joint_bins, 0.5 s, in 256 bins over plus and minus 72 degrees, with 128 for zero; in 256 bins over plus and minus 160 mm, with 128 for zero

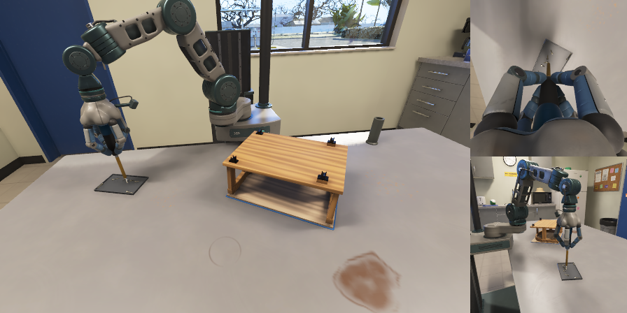R joints 27 39 22 94 0 64 -28, 375 -441 141, 0 1 -100, 79 -61 -1, 19, tips 0 -19 155, 19 0 155, 0 19 155, -19 0 155. Torso joints 516. Base. Camera 1024 -125 448, -86 10 -51, 14 99 -4

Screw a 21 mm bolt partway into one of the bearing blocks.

128 128 128 128 128 128 128 6 128 128 128 128 128 128 128 128 128 128 128 128 128 128 128 128
